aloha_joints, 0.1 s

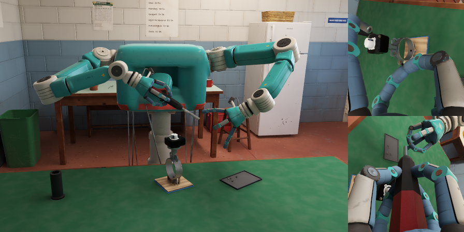R joints 58 47 -49 129 80 -49 82, 347 7 328, 7 86 -51, 99 1 14, 21, tips 0 -17 123, 18 0 122, 0 18 123, -16 0 123. L joints 88 72 -112 105 -13 48 149, 379 192 216, -23 -79 -57, -91 39 -16, 0, tips 0 5 111, 76 0 122, 0 -6 111, -83 0 119. Torso joints 479. Base. Camera 1522 -62 587, -96 8 -27, 8 100 1
[1.534, 1.257, -1.947, 1.840, -0.232, 0.835, 2.608, 0.00, 0.000, 0.005, 0.111, 0.076, 0.000, 0.122, 0.000, -0.006, 0.111, -0.083, 0.000, 0.119, 1.012, 0.820, -0.849, 2.257, 1.390, -0.847, 1.429, 0.17, 0.000, -0.017, 0.123, 0.018, 0.000, 0.122, 0.000, 0.018, 0.123, -0.016, 0.000, 0.123, 0.479, 0.000, 0.000, 0.000]

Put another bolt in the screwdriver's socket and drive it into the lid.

[1.534, 1.258, -1.947, 1.840, -0.231, 0.835, 2.607, 0.00, 0.000, -0.002, 0.105, 0.076, 0.000, 0.122, 0.000, 0.007, 0.099, -0.085, 0.000, 0.117, 1.122, 0.755, -0.885, 2.192, 1.409, -0.920, 1.401, 0.05, 0.000, 0.004, 0.111, -0.012, -0.005, 0.102, -0.001, -0.012, 0.103, 0.014, -0.005, 0.102, 0.479, 0.000, 0.000, 0.000]
